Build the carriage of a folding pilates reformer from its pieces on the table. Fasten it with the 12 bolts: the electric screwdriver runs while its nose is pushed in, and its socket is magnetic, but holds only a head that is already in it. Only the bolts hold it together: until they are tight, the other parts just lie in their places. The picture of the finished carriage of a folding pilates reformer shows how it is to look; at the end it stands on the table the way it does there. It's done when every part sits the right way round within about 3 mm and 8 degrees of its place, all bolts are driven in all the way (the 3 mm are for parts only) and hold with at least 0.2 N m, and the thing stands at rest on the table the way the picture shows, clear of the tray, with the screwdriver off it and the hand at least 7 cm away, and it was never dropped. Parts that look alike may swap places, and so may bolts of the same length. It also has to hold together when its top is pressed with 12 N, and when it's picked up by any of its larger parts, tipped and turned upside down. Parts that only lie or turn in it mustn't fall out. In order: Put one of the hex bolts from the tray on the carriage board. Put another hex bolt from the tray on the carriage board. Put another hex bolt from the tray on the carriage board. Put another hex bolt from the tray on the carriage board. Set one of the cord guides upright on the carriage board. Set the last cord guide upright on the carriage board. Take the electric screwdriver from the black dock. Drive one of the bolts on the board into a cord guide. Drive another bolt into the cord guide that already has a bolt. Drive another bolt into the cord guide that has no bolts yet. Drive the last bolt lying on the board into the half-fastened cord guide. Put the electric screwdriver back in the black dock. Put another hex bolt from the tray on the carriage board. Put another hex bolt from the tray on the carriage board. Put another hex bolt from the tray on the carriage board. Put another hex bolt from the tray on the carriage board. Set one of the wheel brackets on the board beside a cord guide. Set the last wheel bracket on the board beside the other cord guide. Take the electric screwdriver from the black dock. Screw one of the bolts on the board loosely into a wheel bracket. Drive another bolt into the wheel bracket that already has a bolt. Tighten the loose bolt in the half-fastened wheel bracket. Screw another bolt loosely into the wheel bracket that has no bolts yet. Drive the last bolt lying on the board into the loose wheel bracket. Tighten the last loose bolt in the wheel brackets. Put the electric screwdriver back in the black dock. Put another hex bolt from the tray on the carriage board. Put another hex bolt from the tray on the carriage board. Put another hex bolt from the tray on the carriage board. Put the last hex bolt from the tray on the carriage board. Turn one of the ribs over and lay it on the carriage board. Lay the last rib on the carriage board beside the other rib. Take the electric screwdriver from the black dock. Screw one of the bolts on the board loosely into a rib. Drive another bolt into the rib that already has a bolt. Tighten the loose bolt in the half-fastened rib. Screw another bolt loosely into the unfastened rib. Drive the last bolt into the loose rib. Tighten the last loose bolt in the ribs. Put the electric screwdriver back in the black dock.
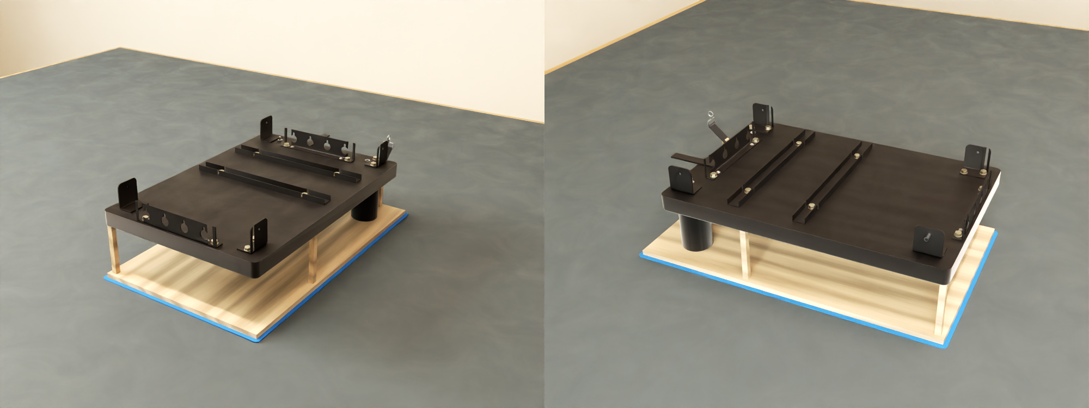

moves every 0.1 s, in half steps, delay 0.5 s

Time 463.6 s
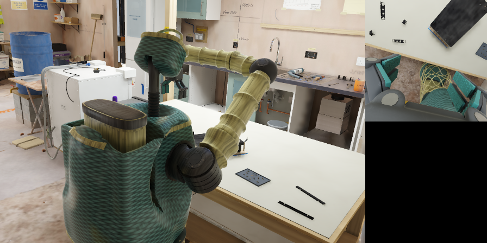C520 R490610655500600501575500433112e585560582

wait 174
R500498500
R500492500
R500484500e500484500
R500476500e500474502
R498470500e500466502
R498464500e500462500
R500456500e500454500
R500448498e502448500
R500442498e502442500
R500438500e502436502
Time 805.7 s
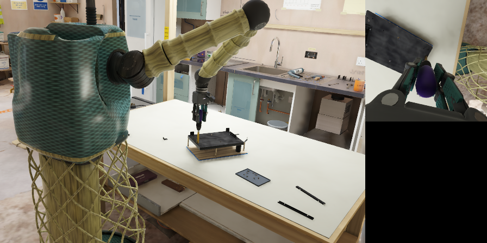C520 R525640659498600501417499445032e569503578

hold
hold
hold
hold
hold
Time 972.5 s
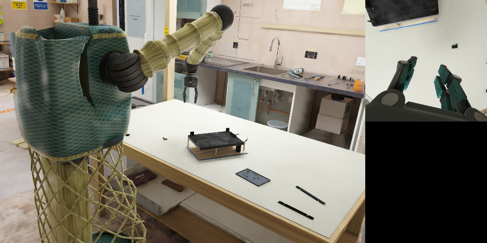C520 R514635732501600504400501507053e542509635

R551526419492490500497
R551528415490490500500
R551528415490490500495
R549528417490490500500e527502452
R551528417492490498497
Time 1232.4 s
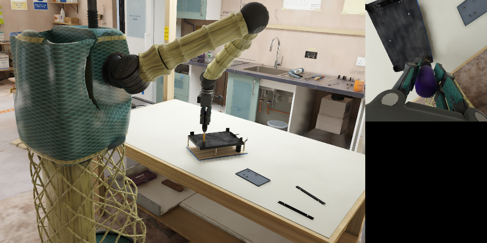C520 R533641655500600501480501402032e566506568

R500510500
hold
hold
hold
R498506500
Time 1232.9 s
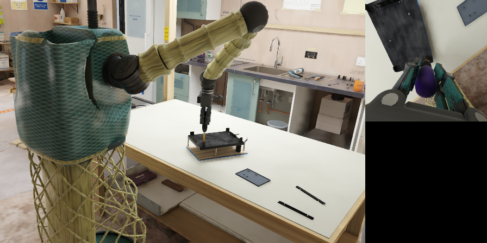C520 R533641655500600501480501402032e565505569

hold
R500506500
R500508500
hold
R500506500
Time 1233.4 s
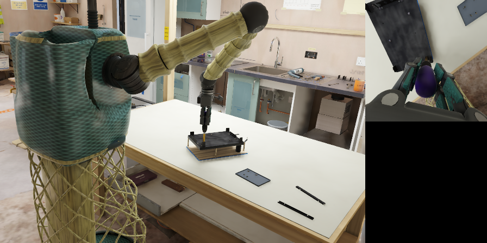C520 R533642655500600501480501402032e565506569

hold
hold
hold
R500508500
hold
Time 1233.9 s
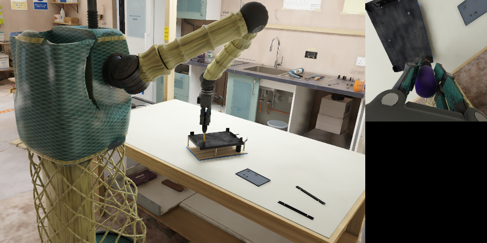C520 R533642655500600501480501402032e565506569

R500506500500502498500
hold
R502508500
hold
hold
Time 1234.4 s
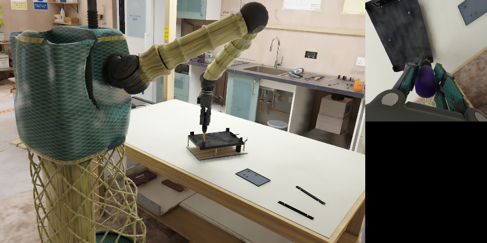C520 R533642655500600501480501402032e565506569

hold
hold
hold
Re496494512
hold
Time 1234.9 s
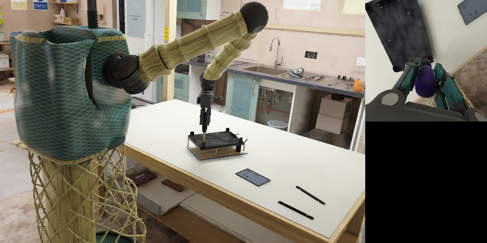C520 R533642655500600501480501402032e565506569

hold
hold
hold
hold
hold
hold
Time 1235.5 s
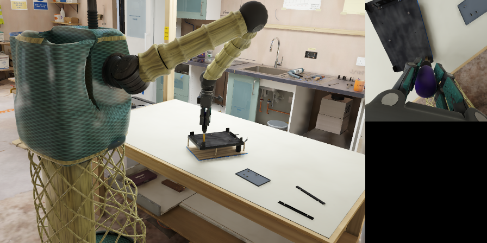C520 R533642655500600501480501402032e565505570

hold
R500506500
R500504500
R502498500
R502494500
R502488502
R500480504500502498500
R504474516502508496500
R508478532506516496500
R517484552508524496500
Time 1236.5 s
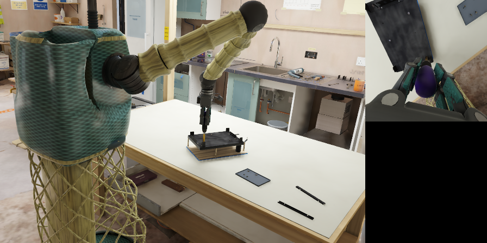C520 R533641655500600501480501402032e565505569

R527490570510532496500
R529494582512538494500
R525498584514542492500
R519500574514538490500
R515500560512530492500
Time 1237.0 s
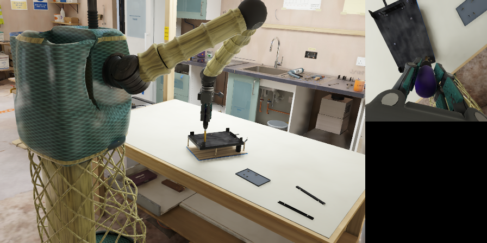C520 R535637660502600504471504404032e563502572

R511500542508520494500
R506502522504510496500
R502500508502504498500
R500498502502502500500
hold
